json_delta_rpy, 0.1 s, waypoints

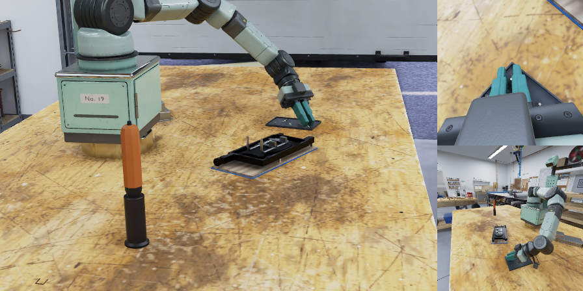R 508 263 23, 45 -63 -64, -81 -58 0, 11. Camera 637 -1728 570, -19 94 -30, 98 19 -2

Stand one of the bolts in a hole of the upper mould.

{"arm": {"position": {"x": -0.1, "y": -0.1, "z": 0.3}, "rotation": {"roll": 0.3, "pitch": 0.4, "yaw": 0.0}, "grip": 0.09}}
